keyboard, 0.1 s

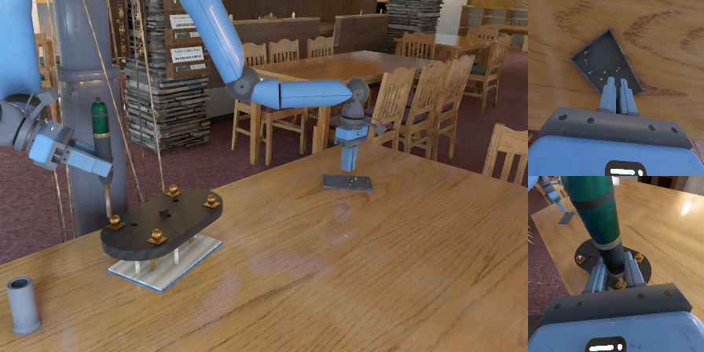R -291 335 845, 88 45 17, 19 0 -98, 30. L 269 512 1337, 0 100 -1, -73 -1 -68, 9. Base. Camera 573, 1 38 92, 100 -3 0

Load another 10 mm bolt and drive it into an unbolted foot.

R> a1 s1 x30
